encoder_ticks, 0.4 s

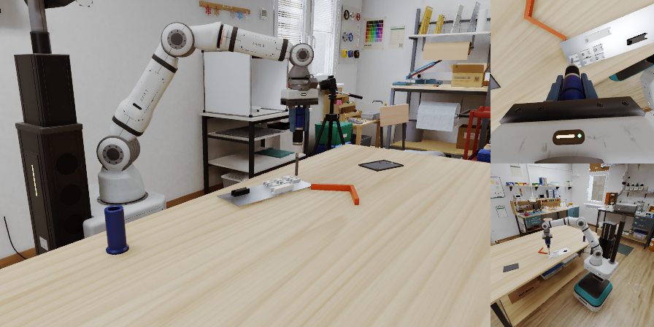R joints 51 26 76 0 77 67, 428 -451 951, 0 0 -100, -88 47 0, 33. Torso joints 306. Base. Camera -614 -1079 1147, 75 61 -25, 63 -78 0
2626,2347,2915,2046,2929,2813,33,306,0,0,2048

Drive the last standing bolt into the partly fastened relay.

2623,2348,2924,2046,2921,2815,0,306,0,0,2048
